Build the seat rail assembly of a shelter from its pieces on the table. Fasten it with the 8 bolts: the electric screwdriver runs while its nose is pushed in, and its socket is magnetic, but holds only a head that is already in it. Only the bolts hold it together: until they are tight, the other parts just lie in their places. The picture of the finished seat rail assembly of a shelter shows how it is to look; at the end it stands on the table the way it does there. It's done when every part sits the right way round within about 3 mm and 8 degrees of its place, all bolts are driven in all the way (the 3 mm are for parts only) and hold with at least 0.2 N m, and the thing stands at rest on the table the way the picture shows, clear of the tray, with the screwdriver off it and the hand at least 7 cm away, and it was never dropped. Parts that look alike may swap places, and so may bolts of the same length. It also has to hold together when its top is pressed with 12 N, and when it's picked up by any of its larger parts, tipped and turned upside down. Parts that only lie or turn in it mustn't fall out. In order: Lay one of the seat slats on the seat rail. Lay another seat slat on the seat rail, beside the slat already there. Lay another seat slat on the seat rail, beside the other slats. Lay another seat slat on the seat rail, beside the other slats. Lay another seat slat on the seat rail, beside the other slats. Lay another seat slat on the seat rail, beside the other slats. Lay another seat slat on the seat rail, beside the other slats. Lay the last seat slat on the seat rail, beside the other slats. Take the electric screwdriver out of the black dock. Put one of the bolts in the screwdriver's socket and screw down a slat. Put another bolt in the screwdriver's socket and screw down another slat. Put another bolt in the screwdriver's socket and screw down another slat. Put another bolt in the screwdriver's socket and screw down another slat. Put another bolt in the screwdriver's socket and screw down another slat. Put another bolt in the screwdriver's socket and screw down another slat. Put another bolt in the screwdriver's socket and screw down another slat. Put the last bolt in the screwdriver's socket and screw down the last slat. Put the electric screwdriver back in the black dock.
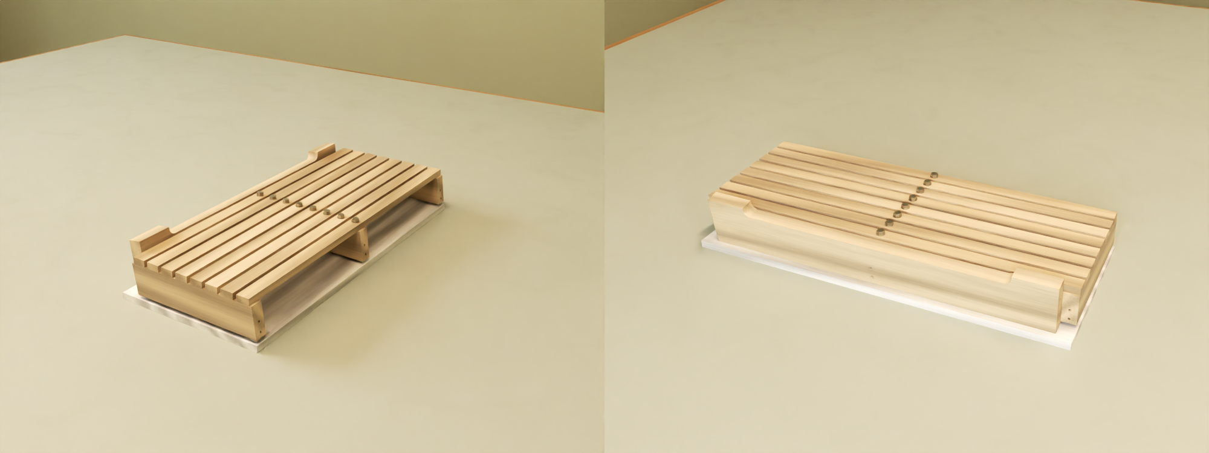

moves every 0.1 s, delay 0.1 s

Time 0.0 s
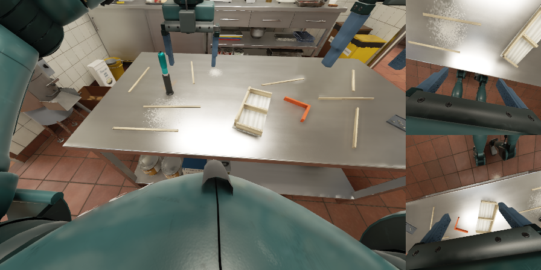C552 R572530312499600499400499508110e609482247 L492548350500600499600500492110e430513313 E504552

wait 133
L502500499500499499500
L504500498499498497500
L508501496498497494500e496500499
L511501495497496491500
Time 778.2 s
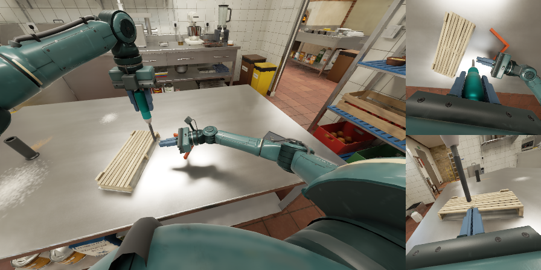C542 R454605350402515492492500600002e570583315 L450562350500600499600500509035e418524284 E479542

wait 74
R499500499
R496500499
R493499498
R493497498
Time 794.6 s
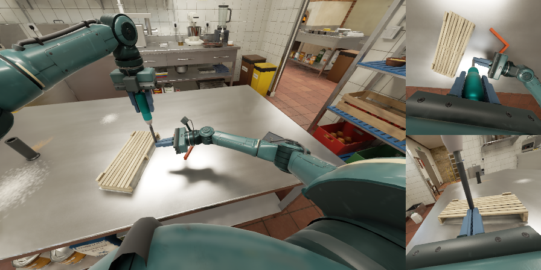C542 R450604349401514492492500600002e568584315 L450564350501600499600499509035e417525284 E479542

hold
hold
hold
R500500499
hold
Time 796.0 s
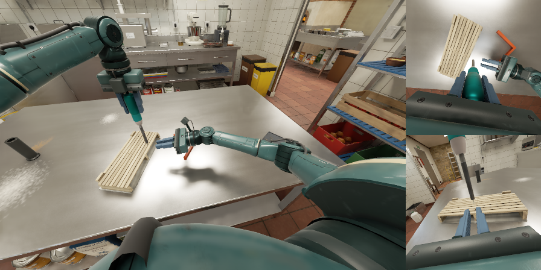C542 R450605349402516492492500600014e568584315 L438565350500600499600500509035e412526282 E479542

R473503507501500488500 L451505500
R463504510501500485500 L452506499e481502489
R457505513501500482500 L456508498
R456504514502500482500 L464510498
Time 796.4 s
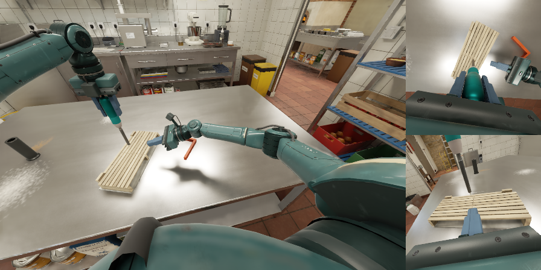C542 R438606352406534492491500600000e558575322 L418568349501600500600500509035e403528278 E479542

R458505513502501483500 L473512500
R466508509501501487500 L485512501
R474511505501501492500 L494512501
R482515502501500496500 L499510500
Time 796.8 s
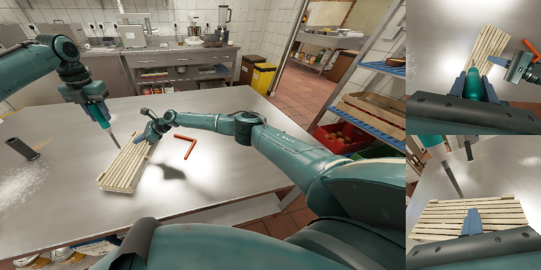C542 R422609357416553493492500600000e533563325 L408573349501600500600499509035e399531276 E479542

R487514499 L501506500501500500500
R491512499 L501503500
R495508499
R498504500
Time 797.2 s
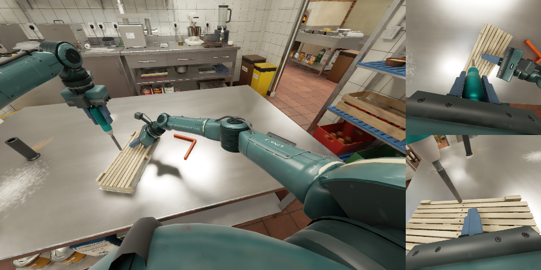C542 R416615357417555493492500600000e523565321 L408576350500600501600499509035e398533275 E479542

R499501500
hold
hold
hold
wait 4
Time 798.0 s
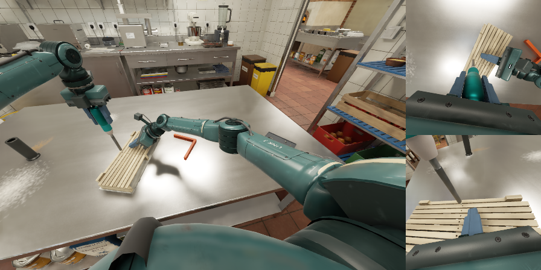C542 R416615357417555493492500600000e521566320 L408576350500600501600499509035e398533275 E479542

hold
hold
hold
hold
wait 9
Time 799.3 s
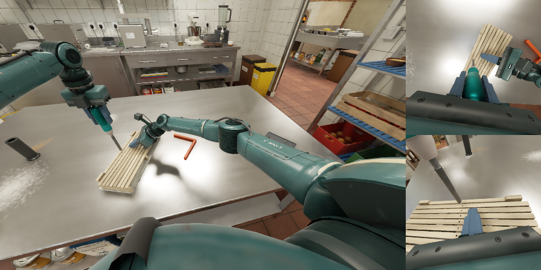C542 R416615357417555493492500600000e521566320 L408576350500600501600499509035e398533275 E479542

hold
hold
hold
hold
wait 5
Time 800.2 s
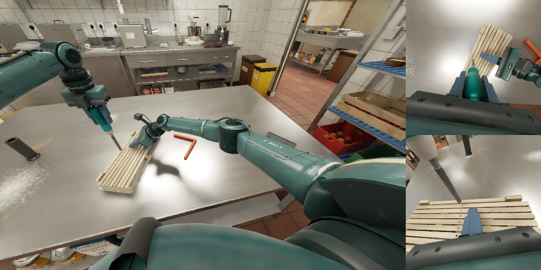C542 R416615357417555493492500600000e521566320 L408576350500600501600499509035e398533275 E479542

hold
hold
hold
hold
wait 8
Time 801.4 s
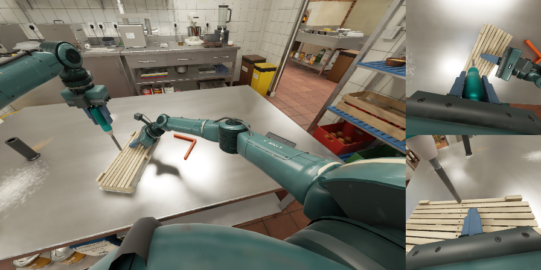C542 R416615357417555493492500600000e521566320 L408576350500600501600499509035e398533275 E479542

hold
hold
hold
hold
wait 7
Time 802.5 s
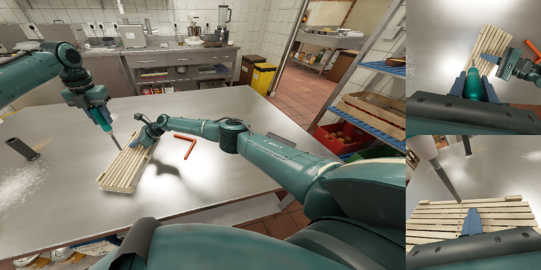C542 R416615357417555493492500600000e521566320 L408576350500600501600499509035e398533275 E479542

hold
hold
hold
hold
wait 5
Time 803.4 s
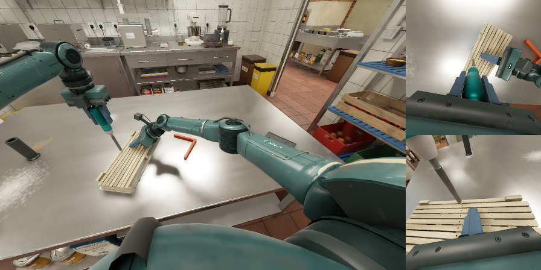C542 R416615357417555493492500600000e521566320 L408576350500600501600499509035e398533275 E479542

hold
hold
hold
hold
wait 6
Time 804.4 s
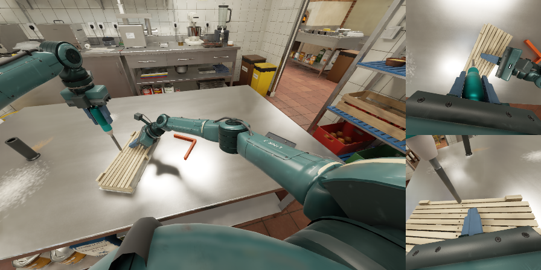C542 R416615357417555493492500600000e521566320 L408576350500600501600499509035e398533275 E479542

hold
hold
hold
L500501500
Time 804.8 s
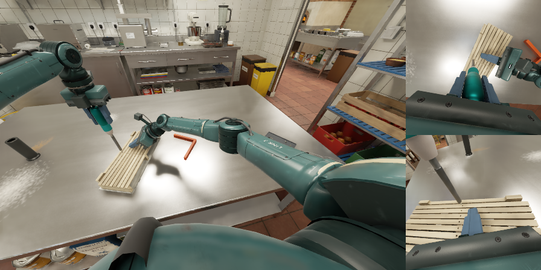C542 R416615357417555493492500600000e521566320 L408576350500600501600499509035e398533275 E479542

L500503500
L500503500
L500502500
L500501500
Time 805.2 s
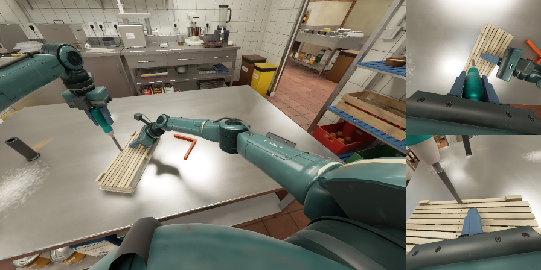C542 R416615357417555493492500600000e521566320 L408577350500600501600499509035e398533275 E479542

L500501499
L500501499
L501502500
L501502500
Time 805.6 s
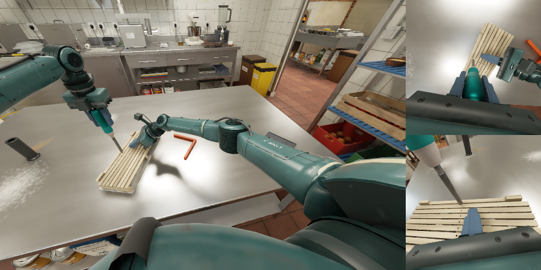C542 R416615357417555493492500600000e521566320 L408578349500600501600499509035e398534275 E479542

L501502500
hold
L500501499
hold
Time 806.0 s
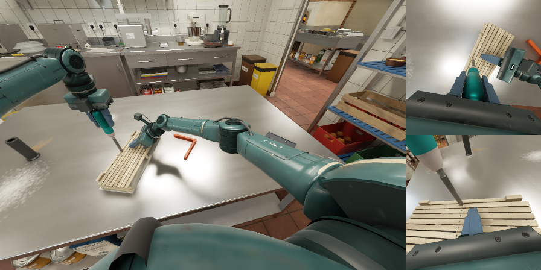C542 R416615357417555493492500600000e521566320 L408579350500600501600500509035e398534275 E479542

L501501500
L501501500499500500500
hold
L500499500
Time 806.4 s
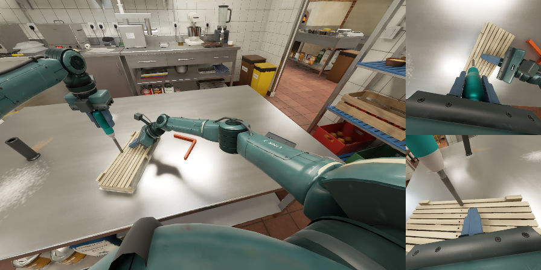C542 R416615357417555493492500600000e521566320 L408580350500600501600500509035e398535275 E479542

hold
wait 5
L500500499
hold
hold
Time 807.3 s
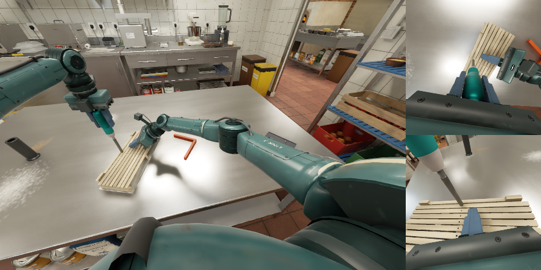C542 R416615357417555493492500600000e521566320 L408580350500600500600500509035e398534275 E479542

hold
hold
hold
hold
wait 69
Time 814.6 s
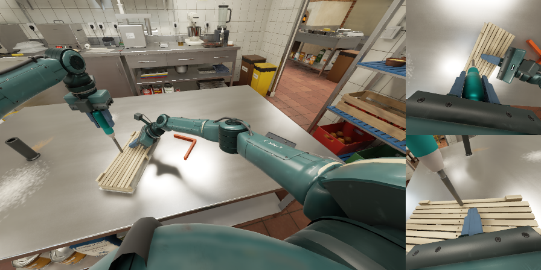C542 R416615357417555493492500600000e521566320 L408580350500600501600500509035e398535275 E479542

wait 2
L500501500
L500503499
R500501500 L500504499
L500505499
R500501500 L500506500
R500501500 L500506500
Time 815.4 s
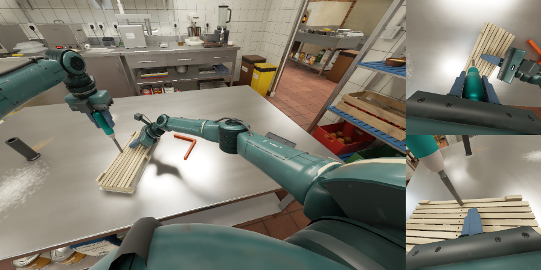C542 R416615357417555493492500600000e521566320 L408580350500600501600500509035e397535275 E479542

L500506500
hold
R500501500
hold
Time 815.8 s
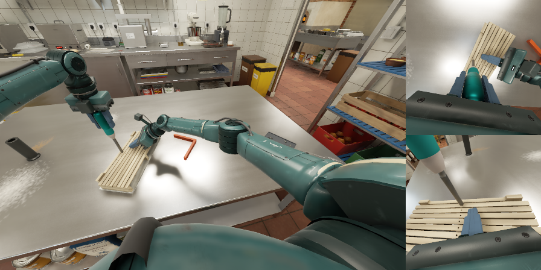C542 R416615357417555493492500600000e521566320 L408581350500600501600500509035e397535275 E479542

R500502501
L500505499
hold
L500505500
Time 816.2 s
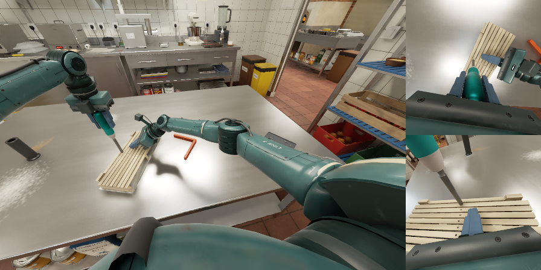C542 R416616357417555493492500600000e521566320 L408581350500600501600500509035e397535275 E479542

L500506500
hold
hold
hold
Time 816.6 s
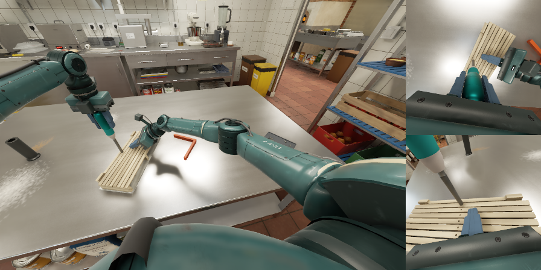C542 R416616357417555493492500600000e521566320 L408581350500600501600500509035e397535275 E479542

hold
hold
hold
L500505500
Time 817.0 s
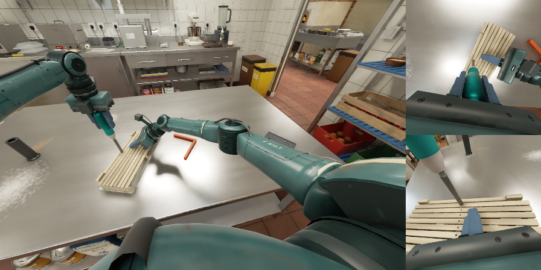C542 R416616357417555493492500600000e521566320 L408581350500600501600500509035e397535275 E479542

hold
hold
L500505500
hold
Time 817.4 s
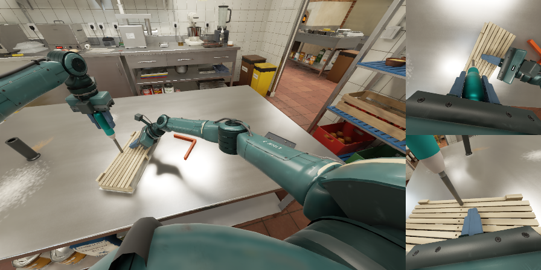C542 R416616357417555493492500600000e521566320 L408581350500600501600500509035e398535275 E479542

hold
L500506499
hold
hold
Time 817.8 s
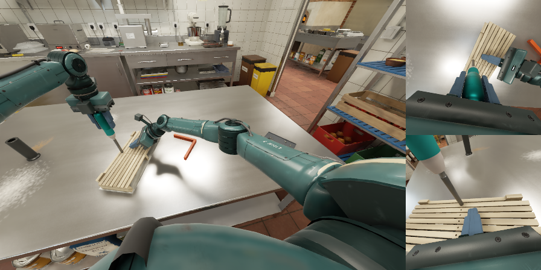C542 R416616357417555493492500600000e521566320 L408581350500600501600500509035e397535275 E479542

hold
hold
L500505500
hold
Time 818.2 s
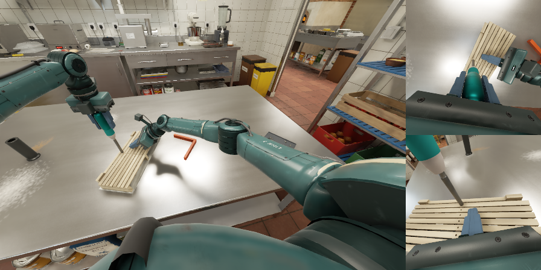C542 R416616357417555493492500600000e521566320 L408581350500600501600500509035e397536275 E479542

hold
hold
hold
hold
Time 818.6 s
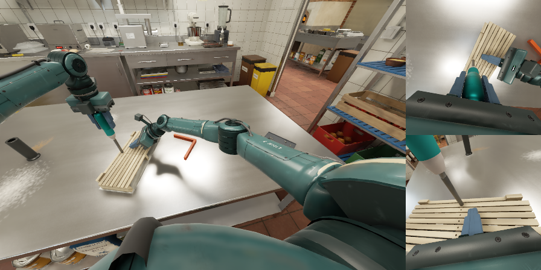C542 R416616357417555493492500600000e521566320 L408581350500600501600500509035e397536275 E479542

L500505500
hold
L500505500
hold
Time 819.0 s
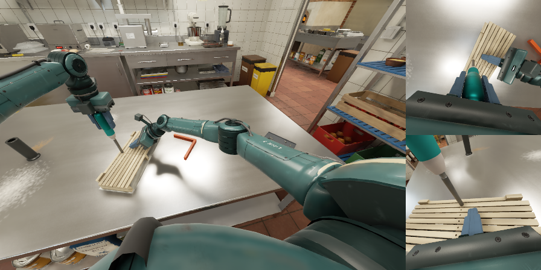C542 R416616357417555493492500600000e521566320 L408582350500600501600500509035e398536275 E479542

hold
L500505500
hold
hold
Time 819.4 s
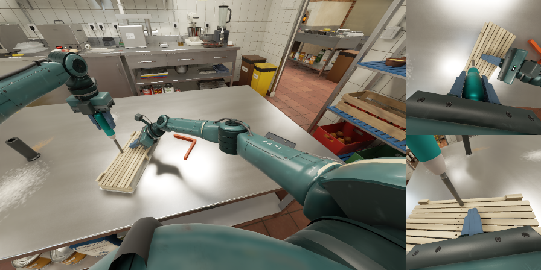C542 R416616357417555493492500600000e521566320 L408582350500600500600500509035e398536276 E479542

hold
hold
hold
hold
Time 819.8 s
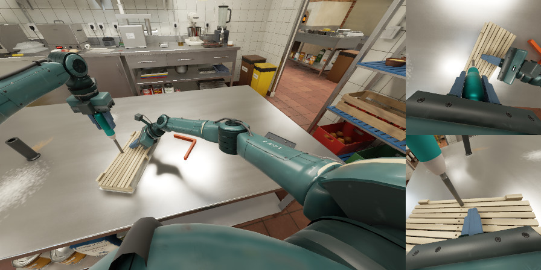C542 R416616357417555493492500600000e521566320 L408582350500600500600500509035e398536276 E479542

L500504500
L500502500
L500500500
L500499500
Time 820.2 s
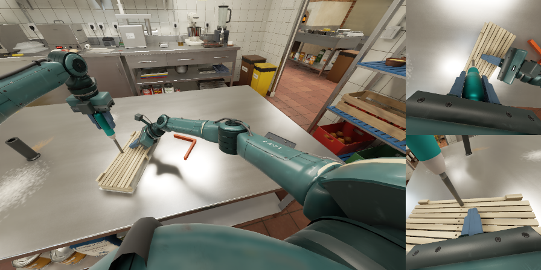C542 R416616357417555493492500600000e521566320 L408581350500600500600500509035e398536276 E479542

hold
L500500500
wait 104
R500501500 L500499500
L500498500
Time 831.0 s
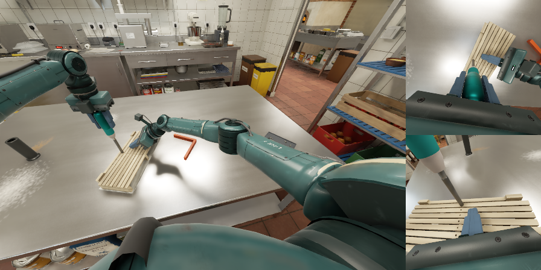C542 R416616357417555493492500600000e521566320 L408581350500600500600500509035e398535275 E479542

L500495500
L500491499
R500502500 L500486499
L501482500
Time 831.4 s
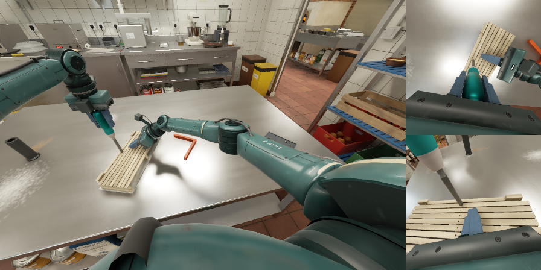C542 R416616357417555493492500600000e521566320 L408579350500600500600500509035e398535275 E479542

L503478500
L505474500
L507474499
R501500500 L507478499
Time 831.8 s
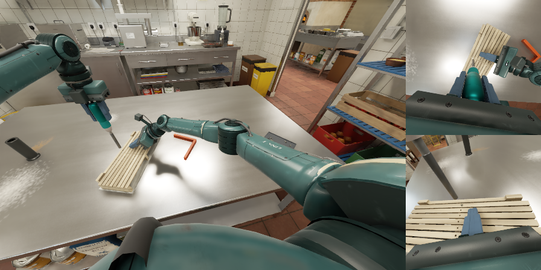C542 R416616357416555493492500600000e521567320 L409571349500600500600500509035e399531276 E479542

R503498500 L506484499
R507493501 L503490499
R512487502 L502495499
R520485502501499499514
